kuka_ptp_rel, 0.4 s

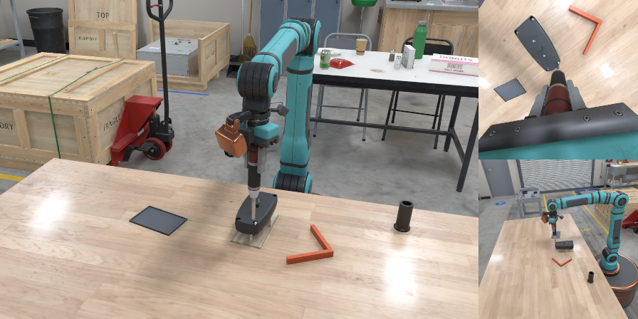R joints 3 -3 97 0 85 23, 631 -32 255, 0 0 -100, 44 90 0, 33. Camera 1648 191 787, -87 -23 -44, -26 97 1

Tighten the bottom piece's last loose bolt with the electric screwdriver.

PTP_REL {A1 -0.34, A2 -0.29, A3 0.95, A4 0.00, A5 -0.66, A6 0.34}
GRIP(0.2)
